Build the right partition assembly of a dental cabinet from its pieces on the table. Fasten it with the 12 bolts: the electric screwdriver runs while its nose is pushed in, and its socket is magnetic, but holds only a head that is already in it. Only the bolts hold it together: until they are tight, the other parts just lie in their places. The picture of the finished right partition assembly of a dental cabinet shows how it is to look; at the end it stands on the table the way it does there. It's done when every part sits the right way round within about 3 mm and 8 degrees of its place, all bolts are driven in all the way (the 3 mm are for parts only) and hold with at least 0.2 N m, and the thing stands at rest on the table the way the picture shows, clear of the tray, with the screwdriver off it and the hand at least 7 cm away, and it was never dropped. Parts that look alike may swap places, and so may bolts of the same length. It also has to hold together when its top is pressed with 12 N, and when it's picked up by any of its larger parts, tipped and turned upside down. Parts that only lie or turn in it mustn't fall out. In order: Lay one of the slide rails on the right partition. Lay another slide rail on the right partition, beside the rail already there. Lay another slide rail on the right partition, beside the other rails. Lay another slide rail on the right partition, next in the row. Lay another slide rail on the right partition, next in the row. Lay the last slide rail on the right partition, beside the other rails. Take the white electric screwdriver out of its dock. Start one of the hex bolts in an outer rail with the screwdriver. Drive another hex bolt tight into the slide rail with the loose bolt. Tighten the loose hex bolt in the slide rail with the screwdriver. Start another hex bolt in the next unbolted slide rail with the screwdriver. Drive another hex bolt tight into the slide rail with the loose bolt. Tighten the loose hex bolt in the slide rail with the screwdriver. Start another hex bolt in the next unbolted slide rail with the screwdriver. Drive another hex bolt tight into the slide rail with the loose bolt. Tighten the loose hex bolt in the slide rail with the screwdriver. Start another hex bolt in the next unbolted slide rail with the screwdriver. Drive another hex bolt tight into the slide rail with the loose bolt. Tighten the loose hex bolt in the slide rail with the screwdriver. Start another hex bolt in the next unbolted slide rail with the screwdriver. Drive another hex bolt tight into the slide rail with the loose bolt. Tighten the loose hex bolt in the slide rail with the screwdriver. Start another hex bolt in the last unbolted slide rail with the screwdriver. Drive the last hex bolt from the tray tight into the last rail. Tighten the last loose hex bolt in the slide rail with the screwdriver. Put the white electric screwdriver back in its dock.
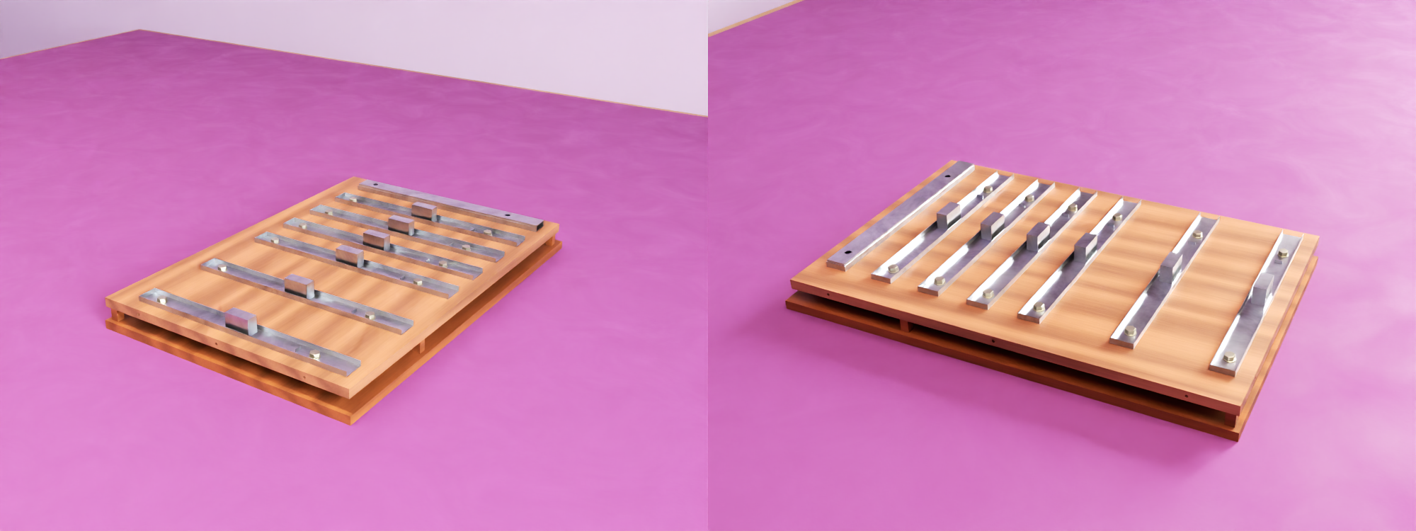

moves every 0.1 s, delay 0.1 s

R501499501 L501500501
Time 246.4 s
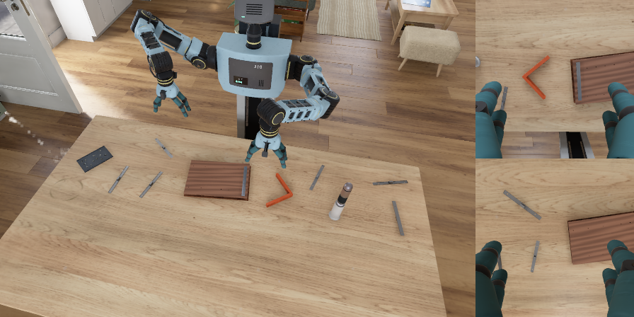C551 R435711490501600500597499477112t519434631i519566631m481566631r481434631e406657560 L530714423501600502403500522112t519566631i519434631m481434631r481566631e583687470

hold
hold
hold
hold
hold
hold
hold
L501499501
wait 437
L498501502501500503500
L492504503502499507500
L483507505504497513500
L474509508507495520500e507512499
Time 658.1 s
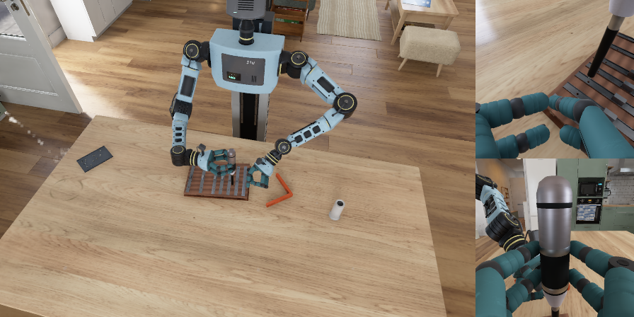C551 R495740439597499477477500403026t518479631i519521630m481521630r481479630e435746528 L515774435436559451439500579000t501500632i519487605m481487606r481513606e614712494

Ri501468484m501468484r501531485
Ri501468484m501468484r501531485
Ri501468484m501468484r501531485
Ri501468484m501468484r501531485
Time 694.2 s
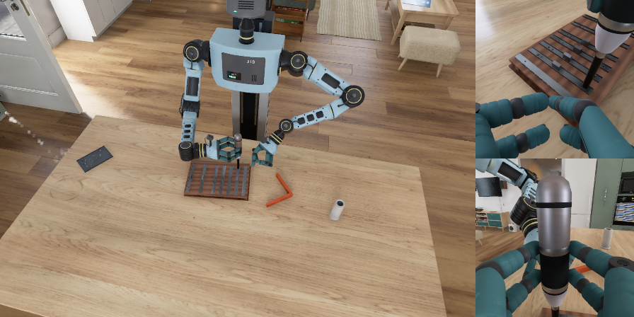C551 R501750468600499504504500400026t518479631i519521630m481521630r481479630e443756542 L522775464437560450438500579000t501500632i519487605m481487606r481513606e625713509

R500502501i502470485m502469485r502532484
Ri502470485m502469485r502531484
R500502501i502470485m502469485r502531484
Ri502470485m502469485r502532484
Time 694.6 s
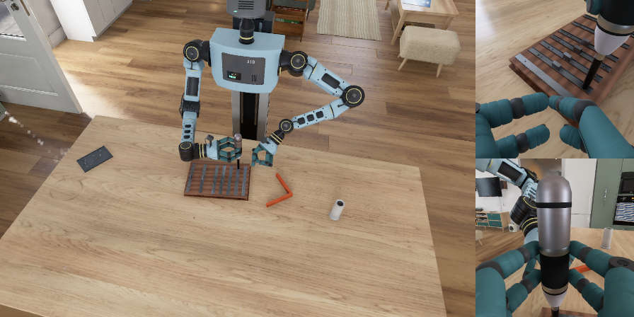C551 R501750468600499504504500400026t518479631i519521630m481521630r481479630e443756542 L522775464437560450438500579000t501500632i519487605m481487606r481513606e625713509

R499502502i502470485m502469485r502532484
R499503502i502470485m502469485r502532484
Ri502470485m502469485r502531484
Ri502470485m502469485r502531484
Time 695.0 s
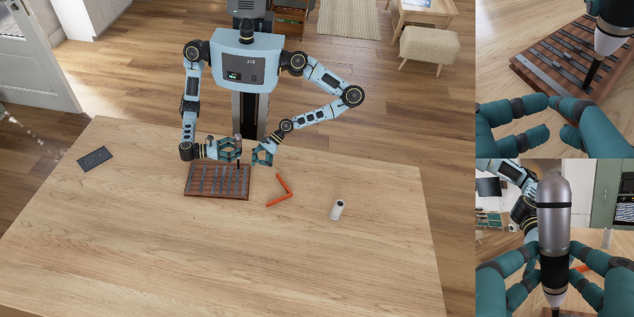C551 R501750468600499504504500400026t518479631i519521630m481521630r481479630e443756542 L522775464437560450438500579000t501500632i519487605m481487606r481513606e625713509

Ri502470485m502469485r502531484
Ri502470485m502469485r502531484
R499503501t500521491i502470485m502469485r502531484
Ri502470485m502469485r502531484
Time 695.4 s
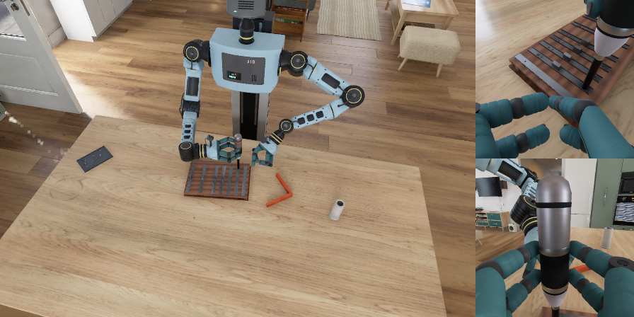C551 R501751468600499504504500400026t518479631i519521630m481521630r481479630e443756542 L522775464437560450438500579000t501500632i519487605m481487606r481513606e625713509

Ri502470485m502469485r502531484
Rt500521492i502470486m502469485r502531485
R500503501i502470486m502469485r502531485
Ri502470486m502469485r502531485
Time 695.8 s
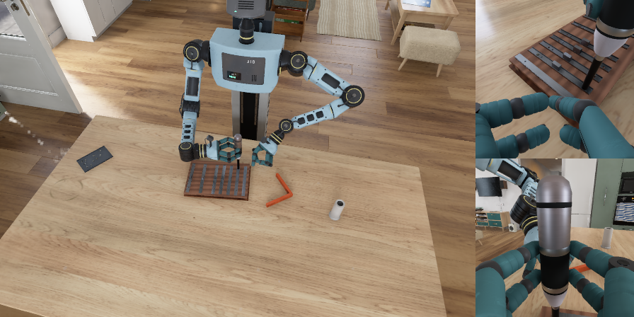C551 R501751468600499504504500400026t518479631i519521630m481521630r481479630e443756542 L522775464437560450438500579000t501500632i519487605m481487606r481513606e625713509

Ri502469485m502469485r502531485
Ri502469485m502469485r502531485
R499503501i502469485m502469485r502531485
Ri502469485m502469485r502531485
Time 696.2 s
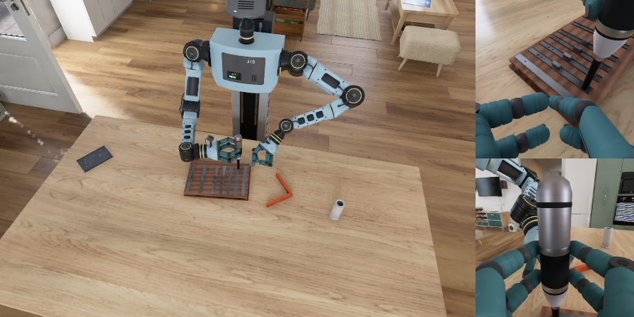C551 R502751468600499504504500400026t518479631i519521630m481521630r481479630e443756542 L522775464437560450438500579000t501500632i519487605m481487606r481513606e625713509

Ri502469485m502469485r502531485
Ri502469485m502469485r502531485
R499503501i502469485m502469485r502531485
Ri502469485m502469485r502531485
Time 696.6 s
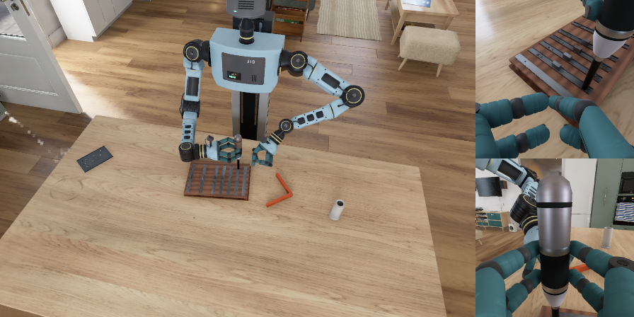C551 R501751468600499504504500400026t518479631i519521630m481521630r481479630e443756542 L522775464437560450438500579000t501500632i519487605m481487606r481513606e625713509

Ri502469485m502469485r502531485
Ri502467483m502467483r502530485
Rt499519493i502466483m502466483r502529486
Ri502467483m502466483r502530486
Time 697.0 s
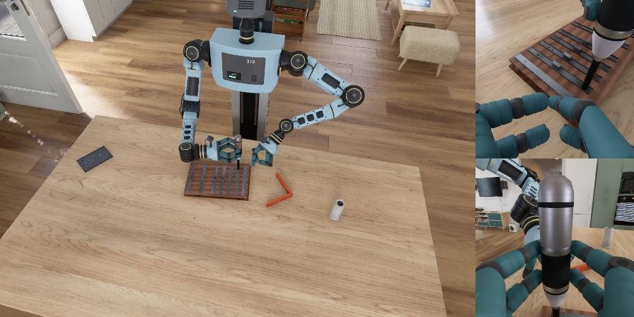C551 R501751468600499504504500400026t519480630i519522631m481522631r481480629e443756542 L522775464437560450438500579000t501500632i519487605m481487606r481513606e625713509

Ri502467483m502467483r502530486
Ri502467483m502467483r502530485
Ri502468483m502467483r502530485
Ri502468484m502467484r502530486
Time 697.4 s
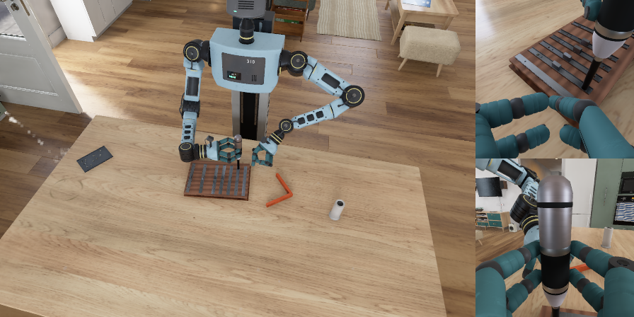C551 R501751468600499504504500400026t518480630i519522631m481521631r481480630e443756542 L522775464437560450438500579000t501500632i519487605m481487606r481513606e625713509

Ri502468484m502467484r502530486
Ri502468484m502467483r502530485
R499500501i502468484m502467483r502530485
R499498503499500500500i502468484m502467483r502530485
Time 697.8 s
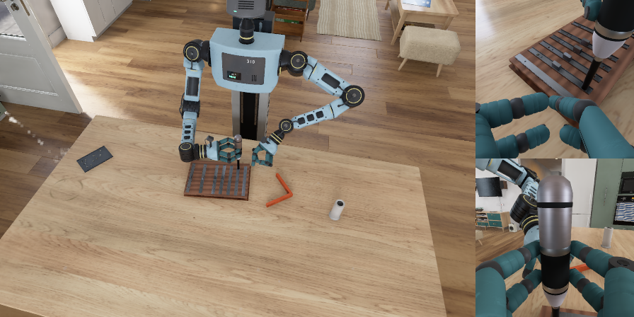C551 R501751468600499504504500400026t518480630i519521630m481521631r481480630e443756542 L522775464437560450438500579000t501500632i519487605m481487606r481513606e625713509

R499498507496500499500i502468484m502467484r502530486
R498498512492500499500i502468484m502467484r502530486
R498500517487500498500i501468484m501467484r502530486
R497501520484500498500i501468484m501467483r501530485
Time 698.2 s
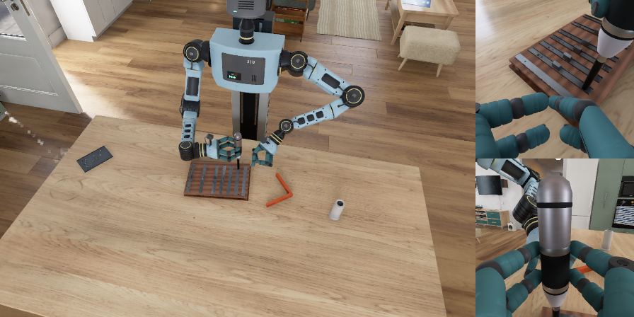C551 R501750470600498504504494400026t518480630i519521630m481521631r481480630e443757543 L522775464437560450438500579000t501500632i519487605m481487606r481513606e625713509

R497503521483500498500i501468484m501467483r501530485
R496504522483500498500i501468484m501467484r501530486
R496505522483500497500i501468484m501467484r501530486
R497506521483500497500i501468484m501467484r501530486
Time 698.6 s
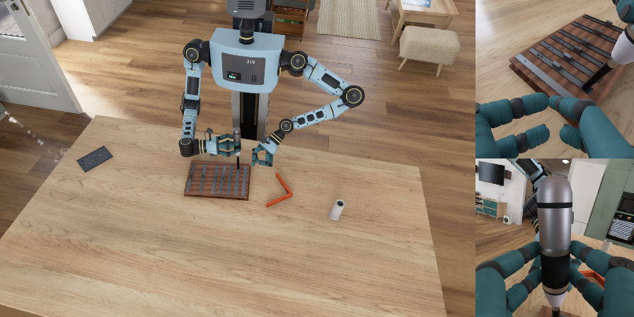C551 R500751477600497504503475403026t518480630i519521630m481521631r481480630e443759550 L522775464437560450438500579000t501500632i519487605m481487606r481513606e625713509

R497505519485500498500i501468484m501467484r501530486
R498502515488500498500i501468484m501467484r501530486
R498496511t501520492i501468484m501467483r501530485
R499489508496499499500i501468484m501467483r501530485
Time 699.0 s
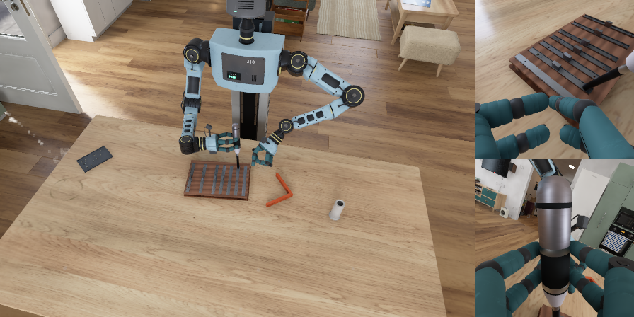C551 R499753483600495505502460409026t518479631i519521630m481521631r481479630e443761556 L521775464437560450438500579000t501500632i519487605m481487606r481513606e625713509

R499484508i501468484m501467483r501530485
R499483507i501468484m501468484r501530486
R499488505500500500500i501468484m501468484r501530486
R499493503i501468484m501468484r501530486
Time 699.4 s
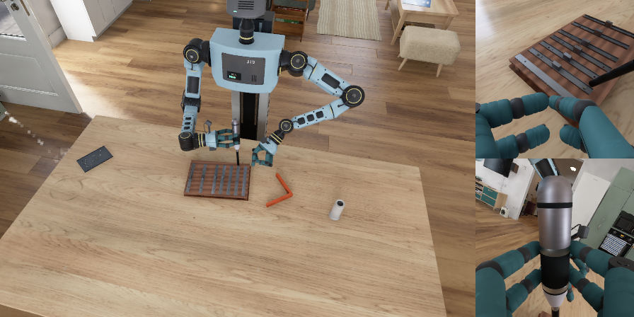C551 R499748485600495505503458409026t518479630i519521630m481521631r481479630e443761557 L521775464437560450438500579000t501500632i519487605m481487606r481513606e625713509

Ri501468484m501468484r501530486
Ri501468484m501468484r501531486
Ri501468484m501468484r501531486
Ri501468484m501468483r501531485
Ri501468484m501468483r501531485
Ri501468484m501468484r501531485
